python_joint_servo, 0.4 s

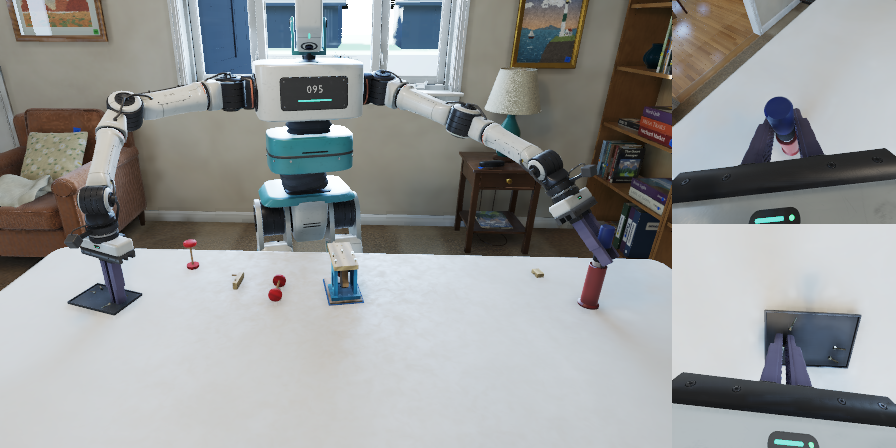R joints 86 67 -120 64 -75 59 33, 442 -567 15, 0 0 -100, -64 -77 0, 6. L joints 74 36 -78 26 -119 38 -150, 748 571 139, 62 35 -71, 48 -88 -2, 30. Torso joints 380. Base. Camera 1511 -280 642, -89 22 -40, 24 97 0
right.servo_j([1.498, 1.164, -2.102, 1.116, -1.305, 1.026, 0.578])
right.gripper.move(0.006)
left.servo_j([1.297, 0.630, -1.362, 0.457, -2.086, 0.669, -2.623])
left.gripper.move(0.030)
torso.move(0.380)
base.move(0.000, 0.000, 0.000)

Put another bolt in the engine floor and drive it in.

right.servo_j([1.528, 1.184, -2.100, 1.146, -1.325, 1.051, 0.593])
right.gripper.move(0.000)
left.servo_j([1.312, 0.659, -1.368, 0.514, -2.097, 0.699, -2.596])
left.gripper.move(0.000)
